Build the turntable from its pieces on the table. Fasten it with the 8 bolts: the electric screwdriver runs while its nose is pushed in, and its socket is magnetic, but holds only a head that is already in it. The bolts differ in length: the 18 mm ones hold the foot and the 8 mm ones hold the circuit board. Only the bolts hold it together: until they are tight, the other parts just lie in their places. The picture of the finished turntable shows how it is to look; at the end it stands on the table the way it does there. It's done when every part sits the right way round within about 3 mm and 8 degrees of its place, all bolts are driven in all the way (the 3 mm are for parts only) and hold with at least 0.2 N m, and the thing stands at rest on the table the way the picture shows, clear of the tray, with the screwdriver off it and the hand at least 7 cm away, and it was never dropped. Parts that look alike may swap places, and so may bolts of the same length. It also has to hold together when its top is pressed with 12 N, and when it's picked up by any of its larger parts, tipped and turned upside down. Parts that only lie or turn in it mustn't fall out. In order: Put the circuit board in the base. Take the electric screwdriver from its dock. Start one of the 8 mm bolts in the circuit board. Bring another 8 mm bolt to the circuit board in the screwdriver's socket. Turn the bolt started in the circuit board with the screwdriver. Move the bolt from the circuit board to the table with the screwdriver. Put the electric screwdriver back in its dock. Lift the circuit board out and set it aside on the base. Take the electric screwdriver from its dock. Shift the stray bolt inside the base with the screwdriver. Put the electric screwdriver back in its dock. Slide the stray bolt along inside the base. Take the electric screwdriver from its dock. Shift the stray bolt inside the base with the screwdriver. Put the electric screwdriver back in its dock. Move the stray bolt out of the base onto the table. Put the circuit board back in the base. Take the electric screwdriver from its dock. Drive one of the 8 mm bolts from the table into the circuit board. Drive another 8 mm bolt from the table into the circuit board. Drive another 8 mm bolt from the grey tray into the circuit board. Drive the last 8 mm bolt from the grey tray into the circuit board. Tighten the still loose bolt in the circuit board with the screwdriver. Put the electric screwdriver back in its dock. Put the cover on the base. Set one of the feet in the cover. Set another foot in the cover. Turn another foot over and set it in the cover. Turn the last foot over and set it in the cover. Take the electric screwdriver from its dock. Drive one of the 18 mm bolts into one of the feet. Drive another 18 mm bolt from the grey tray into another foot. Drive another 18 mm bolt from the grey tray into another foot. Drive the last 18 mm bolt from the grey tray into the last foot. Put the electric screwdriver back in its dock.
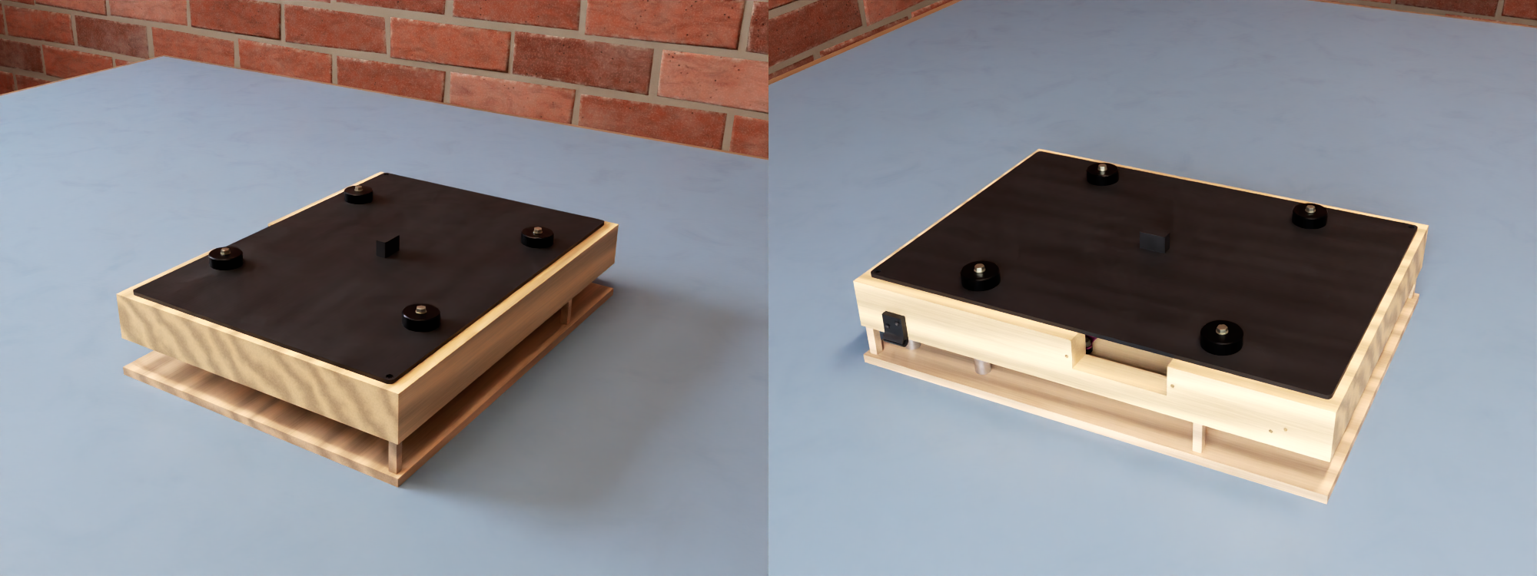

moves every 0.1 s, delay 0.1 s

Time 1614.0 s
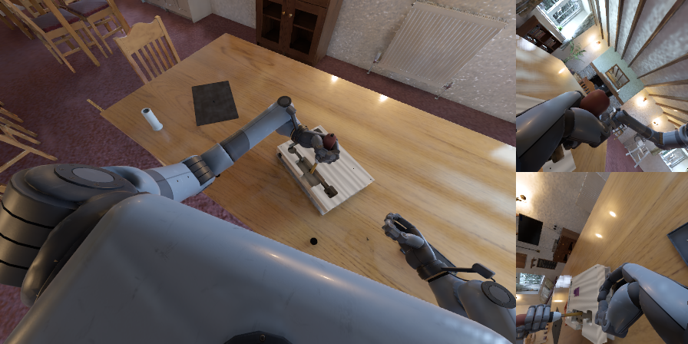C562 R594631280426499567554557562000t518539607i524550609m506543572r487541564e585578158 L552608314508497400400502492000t538442605i524464571m506465571r488469565e456606302 E521562

L500496498m501492486
L500494497m501492486
L500493496m501492486
L500491495m501492486
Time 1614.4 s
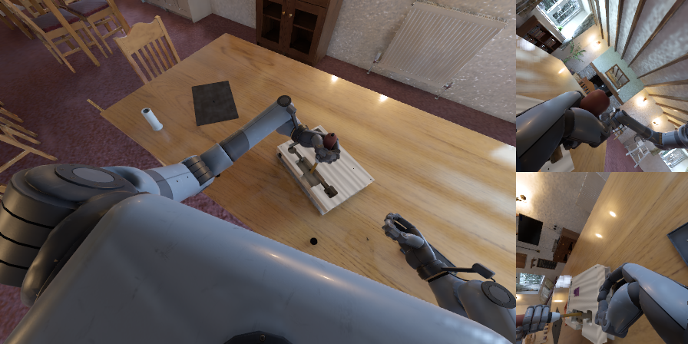C562 R594631280426499567554557562000t518539607i524550609m506543572r487541564e585578158 L552606313508497400400502492000t538442605i524464571m506465571r488469565e455606302 E521562

L500490493m501492486
L499488490m501492486
L499489490m501492486
L499491492m501492486
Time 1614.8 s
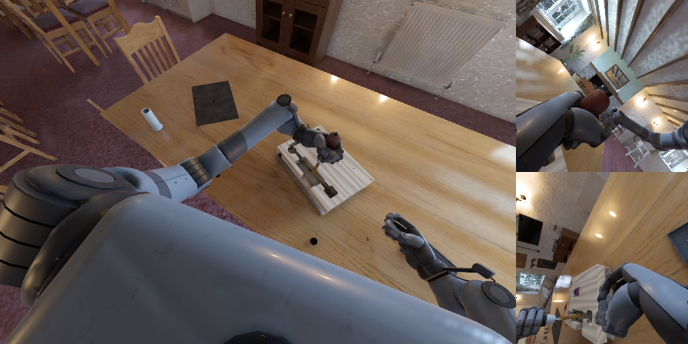C562 R594631280426499567554557562000t518539607i524550609m506543572r487541564e585578158 L552602310508497400400502492000t538442605i524464571m506465571r488469565e453607301 E521562

L499494495m501492486
Lm501492486
Lm501492486
L500499500m501492486
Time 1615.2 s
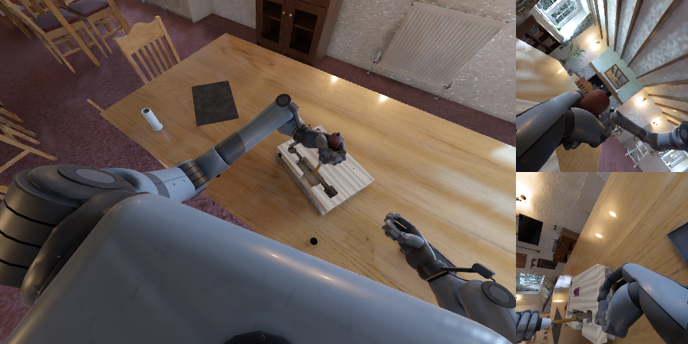C562 R594631280426499567554557562000t518539607i524550609m506543572r487541564e585578158 L552600308508497400400502492000t538442605i524464571m506465571r488469565e452608300 E521562

Lm501492486
Lm501492486
Lm501492486
Lm501492486
Lm501492486
Lm501492486
Lm501492486
Lm501492486
Lm501492486
Lm501492486
Lm501492486
Lm501492486
Lm501492486
Lm501492486
Lm501492486
Lm501492486
Lm501492486
Lm501492486
Lm501492486
Lm501492486
Lm501492486
Lm501492486
Lm501492486
Lm501492486
Lm501492486
Lm501492486
Lm501492486
hold
hold
hold
Li501493484
hold
hold
hold
hold
Lm501492487
Lm501492487
hold
hold
hold
hold
Lm501492486
Lm501492486
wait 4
Lm501492487
Lm501492487
hold
hold
hold
Lm501492486
Lm501492486
hold
hold
hold
Lm501492487
Lm501492487
hold
Lm501492486
Lm501492486
Li501492485
Lm501492487
L499500500m501492487
L499502503
L498505507m501492486
L497508510m501492486
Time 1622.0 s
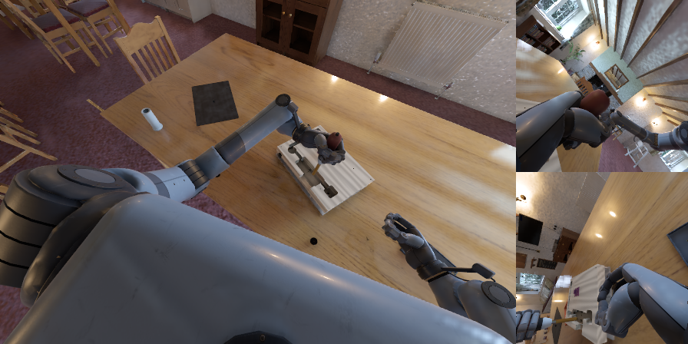C562 R594631280426499567554557562000t518539607i524550609m506543572r487541564e585578158 L552601310508497400400502492000t538442605i524464571m506465571r488469565e453607301 E521562

L497509512m501492486
L498508511
L499507508m501492487
L499505505m501492487
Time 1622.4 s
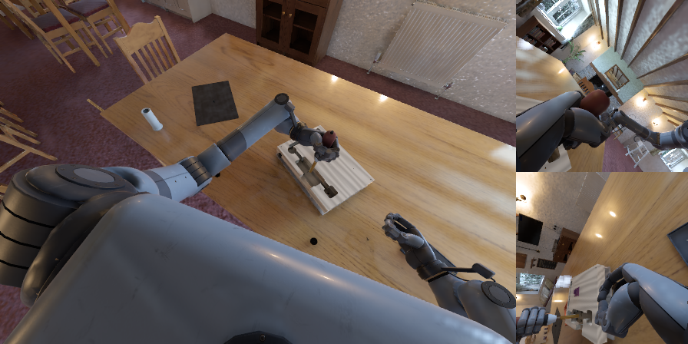C562 R594631280426499567554557562000t518539607i524550609m506543572r487541564e585578158 L551605314508497400400502492000t538442605i524464571m506465571r488469565e454606302 E521562

L499504502
L500503501m501492486
L500502500m501492486
L500501500
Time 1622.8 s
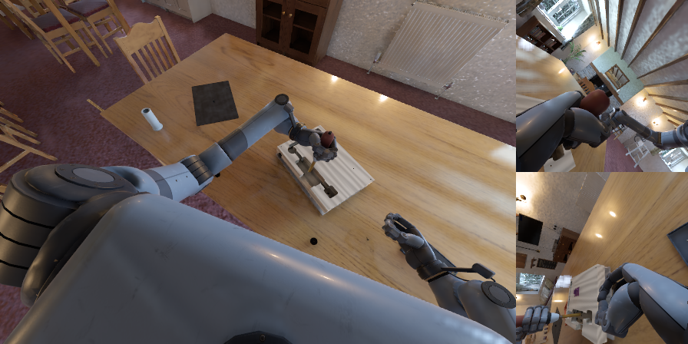C562 R594631280426499567554557562000t518539607i524550609m506543572r487541564e585578158 L551607315508497400400502492000t538442605i524464571m506465571r488469565e455606302 E521562

L499502499m501492487
L499501498m501492487
L500500498
L500499498m501492486
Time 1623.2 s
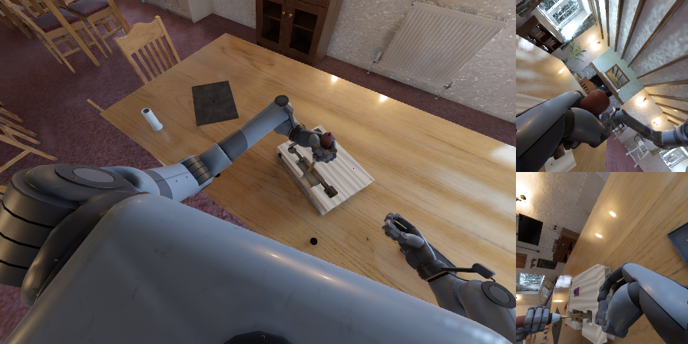C562 R594631280426499567554557562000t518539607i524550609m506543572r487541564e585578158 L551608315508497400400502492000t538442605i524464571m506465571r488469565e455606302 E521562

L499499497m501492486
L499499497m501492486
L499499497m501492487e496500501
L499499497m501492487
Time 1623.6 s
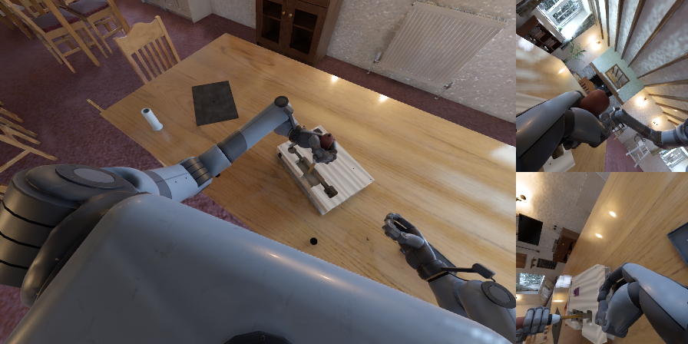C562 R594631280426499567554557562000t518539607i524550609m506543572r487541564e585578158 L550608314508497400400502492000t538442605i524464571m506465571r488469565e454606302 E521562

L499499497
Lm501492486
L499499499m501492486
Lm501492486
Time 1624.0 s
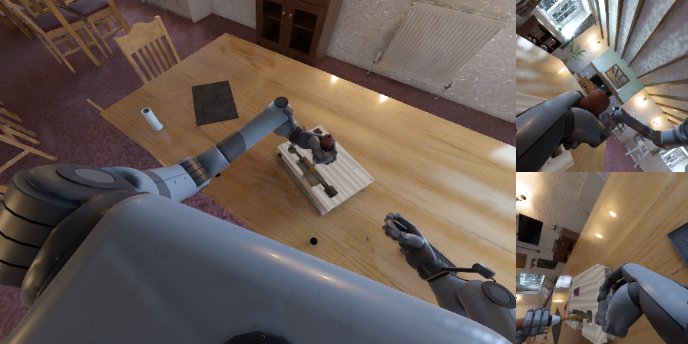C562 R594631280426499567554557562000t518539607i524550609m506543572r487541564e585578158 L550607313508497400400502492000t538442605i524464571m506465571r488469565e453607301 E521562

L500499500m501492487
L500498500m501492487
L500497500
L500496499m501492486
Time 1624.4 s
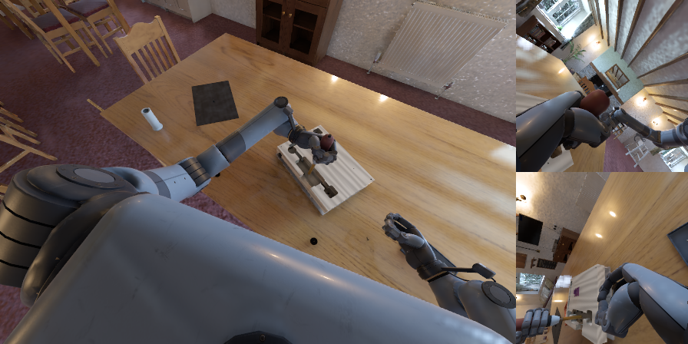C562 R594631280426499567554557562000t518539607i524550609m506543572r487541564e585578158 L550607313508497400400502492000t538442605i524464571m506465571r488469565e453607301 E521562

L500495499m501492486
L501493496m501492486
L502491494m501492487
L502493493m501492487
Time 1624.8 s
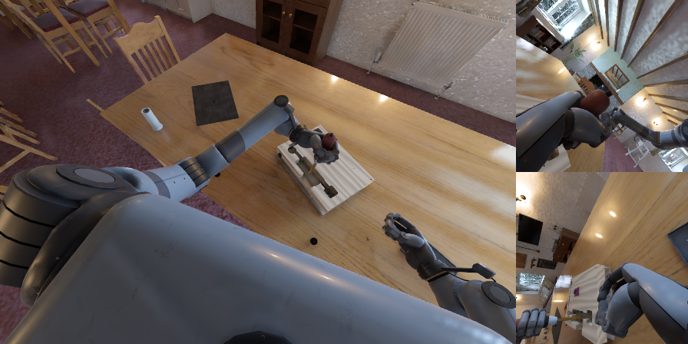C562 R594631280426499567554557562000t518539607i524550609m506543572r487541564e585578158 L550604312508497400400502492000t538442605i524464571m506465571r488469565e453607301 E521562

L502495495
L501497497m501492486r499489490
Lm501492486
Lm501492486r499490490
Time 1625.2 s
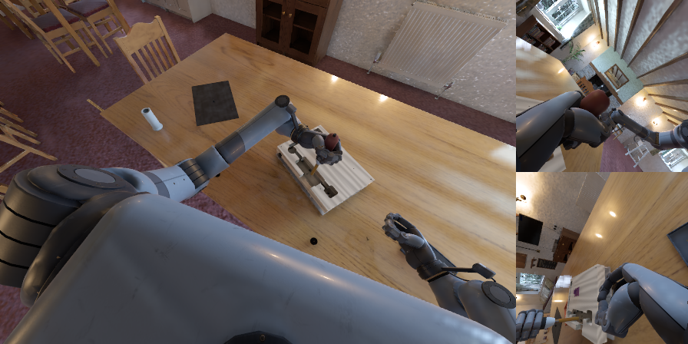C562 R594631280426499567554557562000t518539607i524550609m506543572r487541564e585578158 L551603310508497400400502492000t538442605i524464571m506465571r488469566e452607301 E521562

Lm501492486
Lm501492486
Lm501492486
Lm501492486
Lm501492486r500490489
Lm501492486
Lm501492486
Lm501492486
Lm501492486
Lm501492486
Lm501492486
Lm501492487
Lm501492487
Lm501492486
Lm501492486
Lm501492486
Lm501492486r500490488
Lm501492486r500490488
Lm501492486r500490489
Lm501492487
Lm501492487
Li501493484m501492486
Lm501492486
Lm501492486
Lm501492487
Lm501492487
Lm501492486
Lm501492486
Lm501492486
Lm501492487
Lm501492487
Lm501492486
Lm501492486
Lm501492486
Lm501492486
Lm501492487
Lm501492487
Lm501492486
Lm501492486
Lm501492486
Lm501492487
Lm501492487
Lm501492487
Lm501492486
Lm501492486
Lm501492486
Lm501492487
Lm501492487
Lm501492487
Lm501492486
Lm501492486
Lm501492487
Lm501492487
Lm501492487
Lm501492486
Lm501492486
Lm501492487
Lm501492487
Lm501492487
Lm501492486
Lm501492486
Lm501492487
Lm501492487
Lm501492487
Lm501492486
Lm501492486
Lm501492487
Lm501492487
L500501500m501492487
L499503500m501492486
L499505500m501492486
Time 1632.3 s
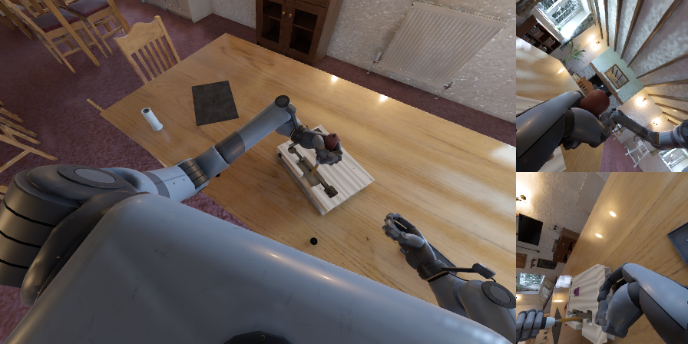C562 R594631280426499567554557562000t518539607i524550609m506543572r487541564e585578158 L551603310508497400400502492000t538442605i524464571m506465571r488469565e452607301 E521562

L498508501m501492487
L498509500m501492487
L498507500m501492487
L499504500m501492487
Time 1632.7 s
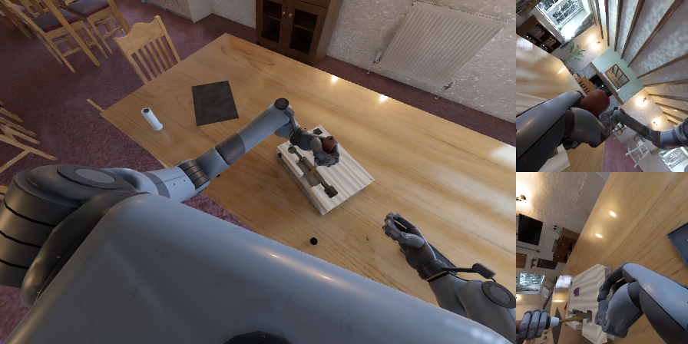C562 R594631280426499567554557562000t518539607i524550609m506543572r487541564e585578158 L551607310508497400400502492000t538442605i524464571m506465571r488469565e452608300 E521562

L500503500m501492486
L501502501m501492486
L501500502m501492487
L500499502m501492487
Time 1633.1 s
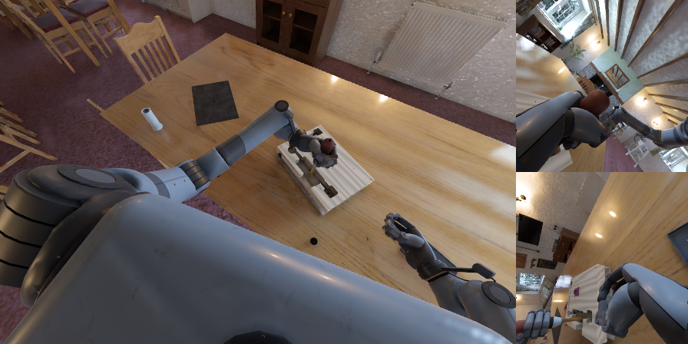C562 R594631280426499567554557562000t518539607i524550609m506543572r487541564e585578158 L551609311508497400400502492000t538442605i524464571m506465570r488469565e453607300 E521562

L500499502m501492487
L500499502i501492485m501492487
L500499502m501492487
L500499502m501492486
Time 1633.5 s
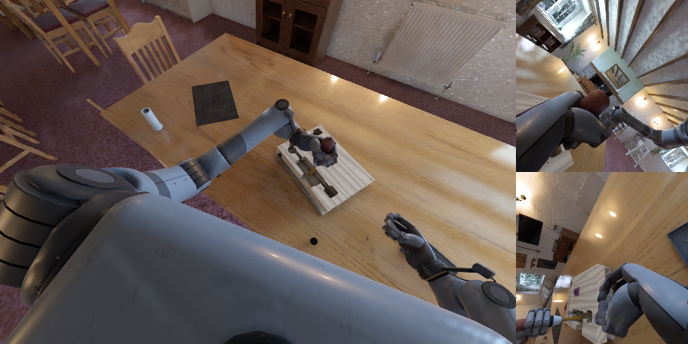C562 R594631280426499567554557562000t518539607i524550609m506543572r487541564e585578158 L551608312508497400400502492000t538442605i524464571m506465571r488469565e453607301 E521562

L500499502m501492486
L500499502m501492487
L500499503m501492487
Lm501492487
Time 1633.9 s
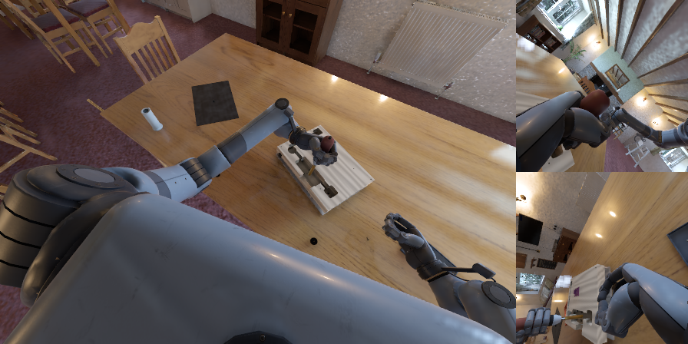C562 R594631280426499567554557562000t518539607i524550609m506543572r487541564e585578158 L551608313508497400400502492000t538442605i524464571m506465571r488469565e454607301 E521562

L500499502m501492487
Lm501492487
L499498499m501492487
L500497497m501492486
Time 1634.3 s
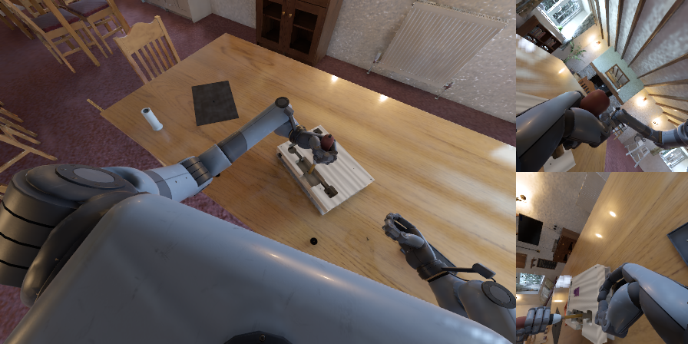C562 R594631280426499567554557562000t518539607i524550609m506543572r487541564e585578158 L551608313508497400400502492000t538442605i524464571m506465571r488469565e454606302 E521562

L500495497m501492486
L501493496m501492487
L502492496m501492487
L502490495m501492487
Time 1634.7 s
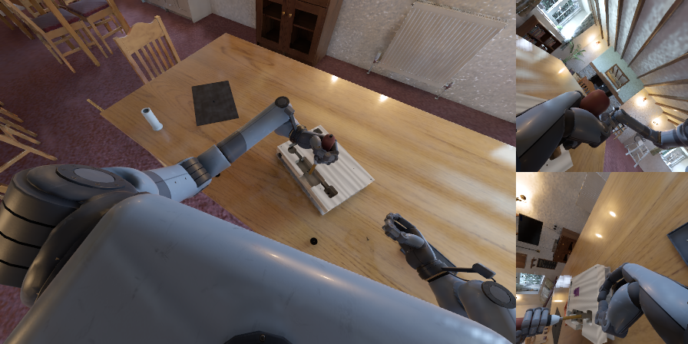C562 R594631280426499567554557562000t518539607i524550609m506543572r487541564e585578158 L551606312508497400400502492000t538442605i524464571m506465571r488469565e454607301 E521562

L502487493m501492487
L501486492m501492487
L500488493m501492487
L500492495m501492487
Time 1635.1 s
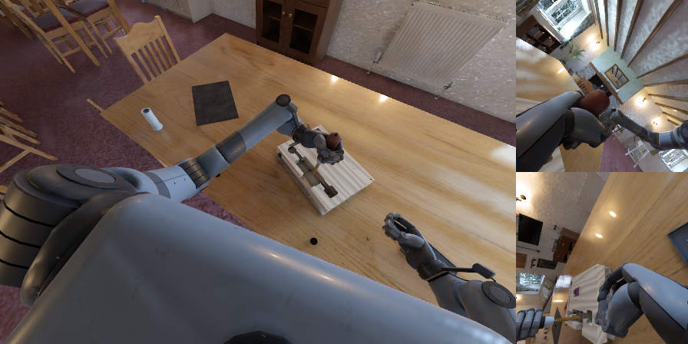C562 R594631280426499567554557562000t518539607i524550609m506543572r487541564e585578158 L552601309508497400400502492000t538442605i524464571m506465571r488469565e452607300 E521562

Lm501492487
Lm501492487
Lm501492486
Lm501492486
Lm501492487
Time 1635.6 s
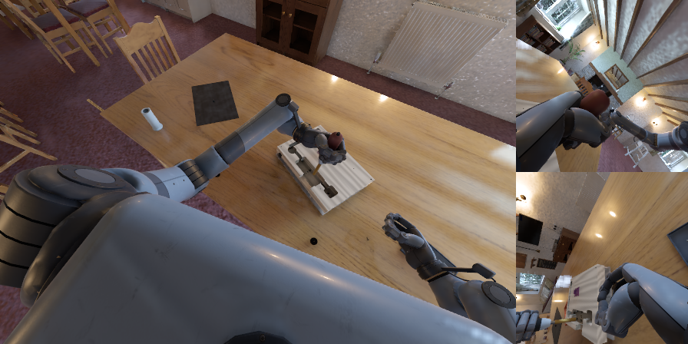C562 R594631280426499567554557562000t518539607i524550609m506543572r487541564e585578158 L552600308508497400400502492000t538442605i524464571m506465571r488469565e452607300 E521562

Lm501492487
Lm501492487
Li500493485m501492487
Lm501492487
Lm501492487
Lm501492487
Lm501492487
Lm501492487
Lm501492487
Lm501492487
Lm501492487
Lm501492487
Lm501492487r500489490
Lm501492487r500489490
Lm501492486r500490490
Lm501492486
Lm501492486
Lm501492486
Lm501492486
Lm501492487
Lm501492487r500490489
Lm501492486r500490489
Lm501492486r500490489
Lm501492487r500490489
Lm501492487r500490489
Lm501492487r500490489
Lm501492487r500490489
Lm501492486r500490489
Lm501492486r500490489
Lm501492487r500490489
Lm501492487r500490489
Lm501492487r500490489
Lm501492487r500490489
Lm501492487r500490489
Li500493484m501492487r500490489
Lm501492487r500490489
Lm501492487r500490489
Lm501492487r500490489
Lm501492487r500490489
Lm501492487r500490489
Lm501492486r500490489
Lm501492486r500490489
Lm501492487r500490489
Lm501492487r500490489
Lm501492487r500490489
Lm501492487r500490489
Lm501492487r500490489
Lm501492487r500490489
Lm501492487r500490489
Lm501492487r500490489
Lm501492487r500490489
Lm501492487r500490489
Lm501492487r500490489
Lm501492487r500490489
Lm501492487r500490489
Lm501492487r500490489
Lm501492486r500490489
Lm501492486r500490489
Lm501492487r500490489
Lm501492487r500490489
Lm501492487r500490489
Lm501492487r500490489
Lm501492487r500490489
Lm501492487r500490489
Lm501492487r500490489
Lm501492487r500490489
Lm501492487r500490489
Lm501492487r500490489
Lm501492487r500490489
Lm501492487r500490489
Lm501492487r500490489
Lm501492487r500490489
Lm501492487r500490489
Lm501492487r500490489
Li500492485m501492487r500490489
Li500492485m501492487r500490489
Li500492485m501492487r500490489
Li500492485m501492486r500490489
Li500492485m501492486r500490489
Li500492485m501492487r500490489
Li500492485m501492487r500490489
Li500492485m501492487r500490489
Li500492485m501492487r500490488
Li500492485m501492487r500490488
Li500492485m501492487r500490489
Li500492485m501492487r500490489
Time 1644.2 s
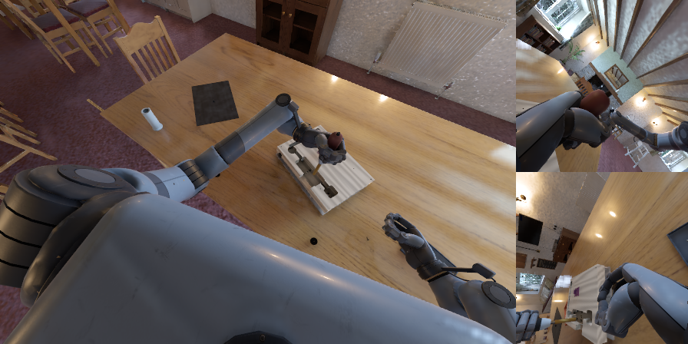C562 R594631280426499567554557562000t518539607i524550609m506543572r487541564e585578158 L552600308508497400400502492000t538442605i524464571m506465570r488469565e452607300 E521562

Li500492485m501492487r500490489
L499496500i500492485m501492487r500490489
L499492500i500492485m501492487r500490489
L500485500i500492485m501492487r500490489
L501477500i500493484m501492487r500490489
L498472502501499500500m501492487r500490489
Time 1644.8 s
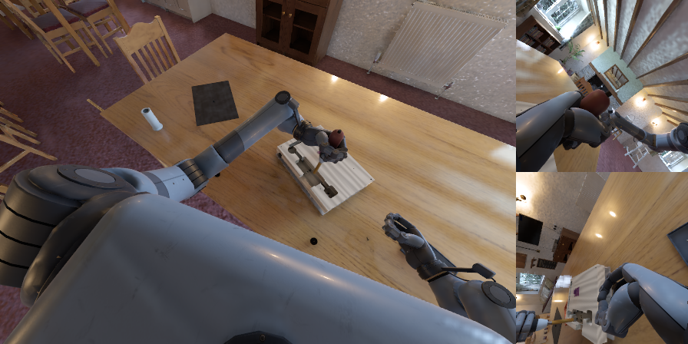C562 R594631280426499567554557562000t518539607i524550609m506543572r487541564e585578158 L552596308508497400400502492000t538442605i524464571m506465570r488469565e452607301 E521562

L492471504501497499500m501492487r500490489
L482477510501494499500i500492485m501492487r500490489e479498501
L472486517500490500500i500492485m501492487r500490489
L464492522500487500500i500492485m501492487r500490489
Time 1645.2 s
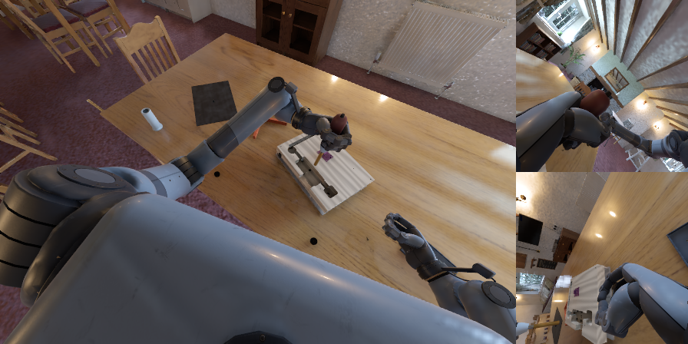C562 R594631280426498567554557562000t518539607i524550609m506543572r487541564e584578158 L547584312515498401401502485000t538442605i524464571m506465570r488469565e443606302 E521562

L459497523500485500500i500493485m501492487r500490489
L458500523500485500500m501492487r500490489
L458501523500485500500m501492487r500490489
L458500524501484500500m501492487r500490489
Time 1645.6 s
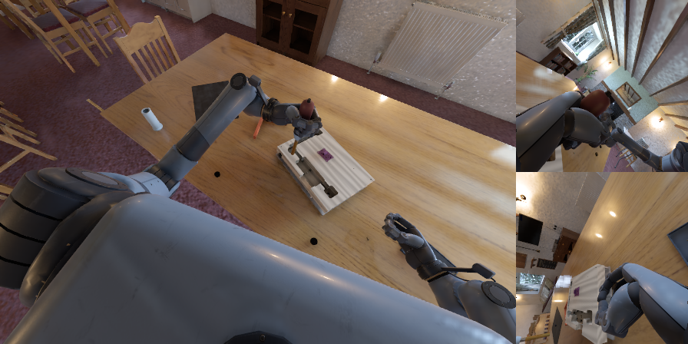C562 R594631280426499567554557562000t518539607i524550609m506543572r487541564e585578158 L532583321535497406406502465000t538442605i524464571m506465570r488469565e430607295 E521562

L458500523501485500500m501492487r500490489
L457500523500485499500m501492487r500490489
L456499523500485499500m501492487r500490490
L457500523500485500500m501492487r500490490
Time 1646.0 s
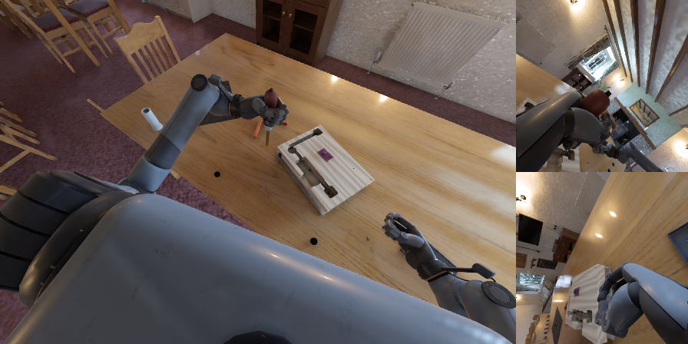C562 R594631280426499567554557562000t518539607i524550609m506543572r487541564e585578158 L511583333559497420420502441000t538442605i524464571m506465570r488469565e415607282 E521562

L458501522500484500500m501492487r500490490
L458501522501484500500m501492487r500490489
L458500523501485500500m501492487r500490489
L458498524500485500500m501492487r500490489
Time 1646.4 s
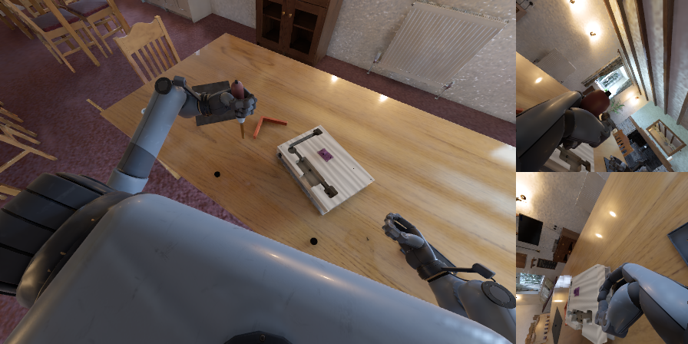C562 R594631280426499567554557562000t518539607i524550609m506543572r487541564e585578158 L492584344577498437437503423000t538442605i524464571m506465570r488469565e408605272 E521562

L459497524500485500500m501492487r500490489
L459498523500484500500m501492487r500490489
L458500522500484500500m501492487r500490489e491496486
L458500522500484500500m501492487r500490490
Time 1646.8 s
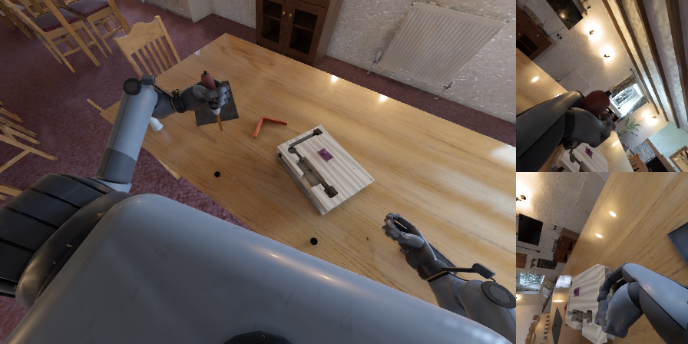C562 R594631280426499567554557562000t518539607i524550609m506543572r487541564e585578158 L474583355590497457457502410000t538442605i524464571m506465570r488469565e404604266 E521562

L460499523501484500500m501492487r500490490
L462499523501484500500i500493485m501492487r500490490
L462499522500484500500i500493485m501492487r500490489
L461499522500484501500i500493485m501492487r500490489
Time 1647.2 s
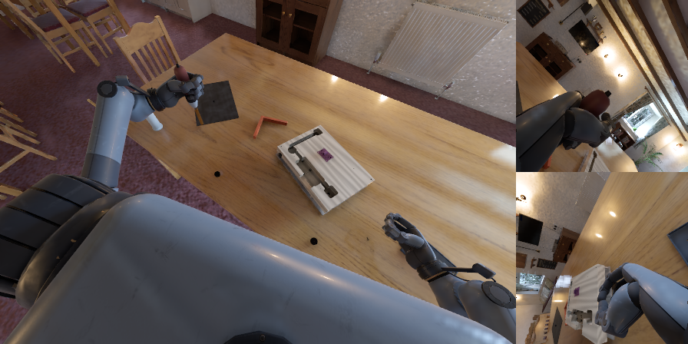C562 R594631280426499567554557562000t518539607i524550609m506543572r487541564e585578158 L456583366598496481481503402000t538442605i524464571m506465570r488469565e403603263 E521562

L459500522500484501500i500493485m501492487r500490489
L458500523500484500500i500493485m501492487r500490489
L459501523500484500500i500493485m501492487r500490490e495495500
L462500523500484501500i500493485m501492487r500490490
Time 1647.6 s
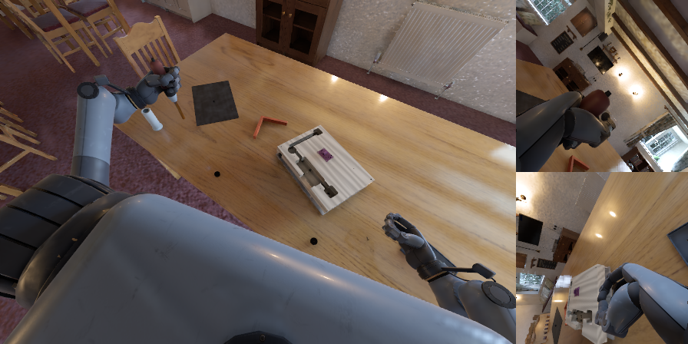C562 R594631280426499567554557562000t518539607i524550609m506543572r487541564e585578158 L437583377600496505505503400000t538442605i524464571m506465570r488469565e402602262 E521562

L463500521500484501500i500493485m501492487r500490490
L463498521500484500500i500493485m501492487r500490489
L462497521500484500500i500493485m501492487r500490489
L460497523500483501500i500493485m501492487r500490489
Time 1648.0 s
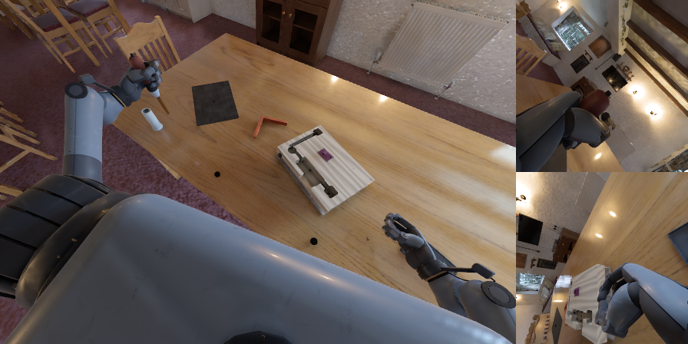C562 R594631280426499567554557562000t518539607i524550609m506543572r487541564e585578158 L420583387596496528528503404000t538442605i524464571m506465570r488469565e401602264 E521562

L461498524500483501500i500493485m501492487r500490490
L462499524500484500500i500493485m501492487r500490490
L463500523500484500500i500493485m501492487r500490490e493492509
L467501521499485501500i500493485m501492487r500490490
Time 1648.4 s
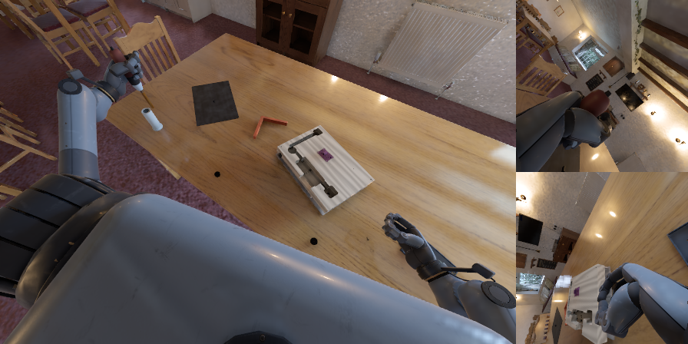C562 R594631280426499567554557562000t518539607i524550609m506543572r487541564e585578158 L402583398586496551551503414000t538442605i524464571m506465570r488469565e400599269 E521562

L474503517499488501500i500493485m501492487r500490490
L483503511500492501500i500493485m501492487r500490490
L493504505500496501500i500493485m501492487r500490490
L498502502i500493485m501492487r500490490
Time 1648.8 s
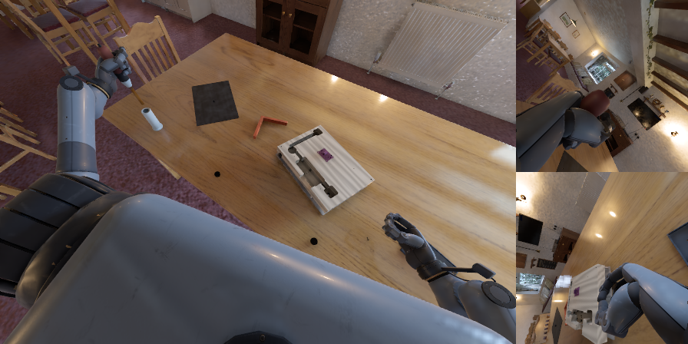C562 R594631280426499567554557562000t518539607i524550609m506543572r487541564e585578158 L391585405578496563563503423000t538442605i524464571m506465570r488469565e400598272 E521562

Li500493485m501492487r500490490
Li500493485m501492487r500490490
L501500499499500501500i500493485m501492487r500490490
Li500493485m501492487r500490490
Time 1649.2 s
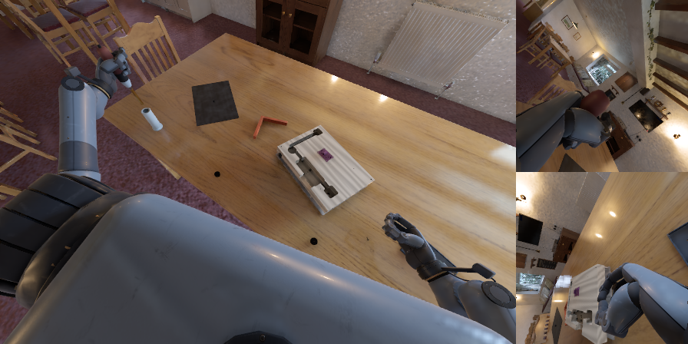C562 R594631280426499567554557562000t518539607i524550609m506543572r487541564e585578158 L391585405577496564564503423000t538442605i524464571m506465570r488469565e400598272 E521562

L500499500i500493485m501492487r500490490
L500498500499500500500i500493485m501492487r500490490
Li500493485m501492487r500490490
Li500493485m501492487r500490490
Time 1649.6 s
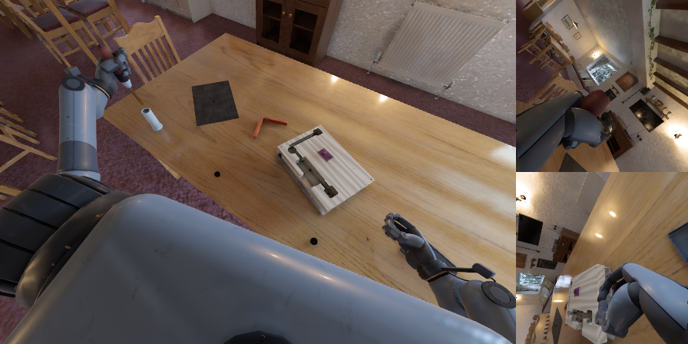C562 R594631280426499567554557562000t518539607i524550609m506543572r487541564e585578158 L391586405577497564564502423000t538442605i524464571m506465570r488469565e399598272 E521562

Li500493485m501492487r500490490
Lm501492487r500490490
Lm501492487r500490490
Lm501492487r500490490
Lm501492487r500490490
Lm501492487r500490490
Lm501492487r500490490
Lm501492487r500490490
Lm501492487r500490490
Lm501492487r500490490
Lm501492487r500490490
Lm501492487r500490490
Lm501492487r500490490
Lm501492487r500490490
L500501500m501492487r500490490
L500504500499500501500i500493484m501492487r500490490
L500510499i500493484m501492487r500490490
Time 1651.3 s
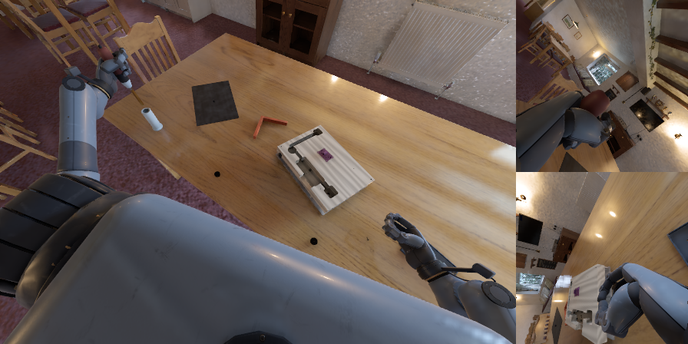C562 R594631280426499567554557562000t518539607i524550609m506543572r487541564e585578158 L391586405577497564564502423000t538442605i524464571m506465570r488469565e399598272 E521562

L499517498499499501500i500493485m501492487r500490490
L499523498i500493485m501492487r500490490
L500526499i500493485m501492487r500490490
L501529500m501492487r500490490
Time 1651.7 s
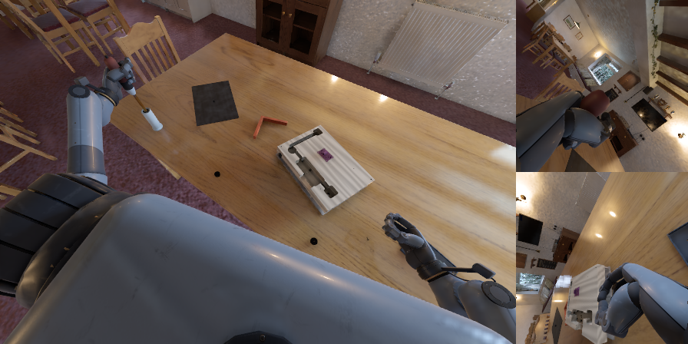C562 R594631280426499567554557562000t518539607i524550609m506543572r487541564e585578158 L390596405576498564564502424000t538442605i524463571m506465570r488469565e404602273 E521562

L500530500m501492487r500490490
L499528500m501492487r500490490
L500524500i500493485m501492487r500490490
L500520500i500493485m501492487r500490490
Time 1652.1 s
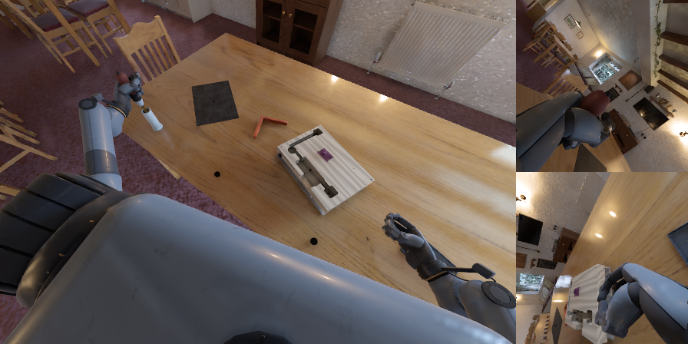C562 R594631280426499567554557562000t518539607i524550609m506543572r487541564e585578158 L390609405577498564564502423000t538442605i524463571m506465570r488469565e410605276 E521562

L500515499499500501500i500493485m501492487r500490490
L500512499i500493485m501492487r500490490
L500509499i500493485m501492487r500490490
L500506499i500493485m501492487r500490490
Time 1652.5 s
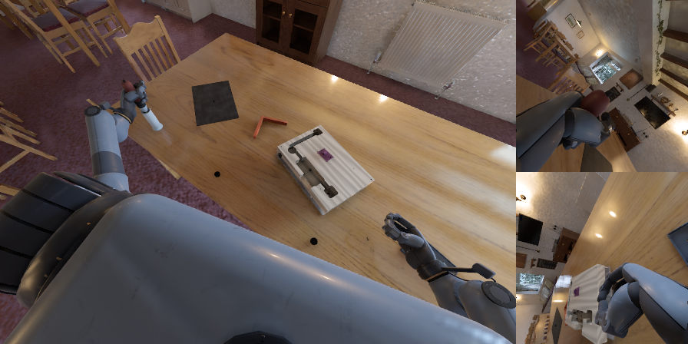C562 R594631280426499567554557562000t518539607i524550609m506543572r487541564e585578158 L390615405577498564564501423000t538442605i524463571m506465570r488469565e412606278 E521562

L499504499i500493485m501492487r500490490
Li500493485m501492487r500490490
L500500500i500493485m501492487r500490490
Li500493485m501492487r500490490
Li500493485m501492487r500490490
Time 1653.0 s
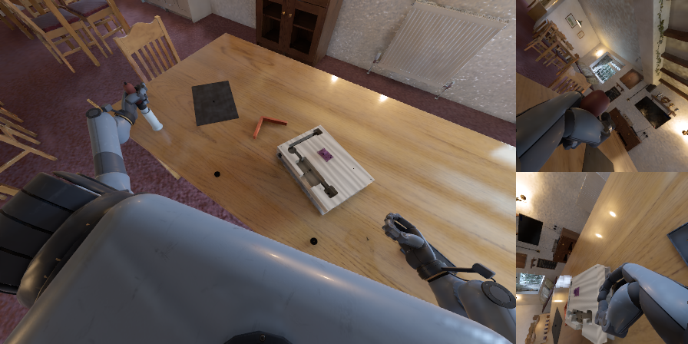C562 R594631280426499567554557562000t518539607i524550609m506543572r487541564e585578158 L390616405576498564564501424000t538442605i524463571m506465570r488469565e412606278 E521562

Li500493485m501492487r500490490
L499500499500500500500t499495498i500499499m500498497r500496496
Lt499504506i500501513m500500503r500497499
Lt494523517i500487541m500489530r500497517
Lt490550519i503454553m500463548r499473547
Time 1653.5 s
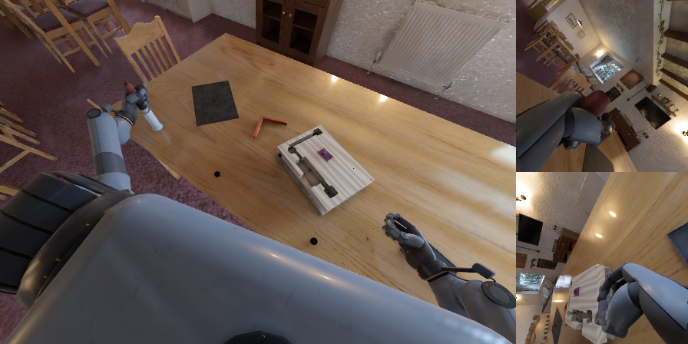C562 R594631280426499567554557562000t518539607i524550609m506543572r487541564e585578158 L390617405576498565565501424000t539443607i524463574m506464573r488469567e412606279 E521562

Lt481557510i506430539m500432545r496440552
L501500500t486540503i504449513r494431535
Lt488526496i502475498m500471505r496456509
Lt494513497i501491497m500487499
